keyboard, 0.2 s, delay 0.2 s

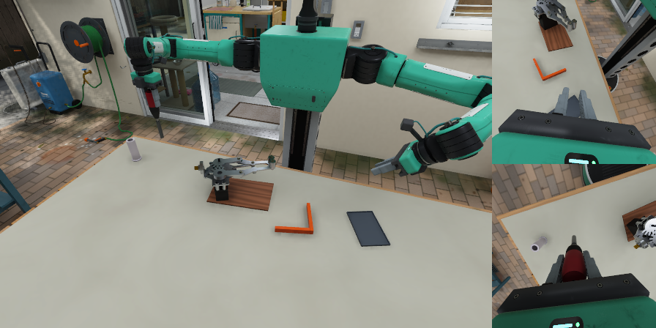R -386 434 984, 1 100 0, 89 -1 -46, 37. L 382 494 609, -50 74 45, 67 0 74, 21. Base. Camera 1510, -2 61 79, 100 3 0

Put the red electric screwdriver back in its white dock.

R> a42 f3 w13 e16 x37
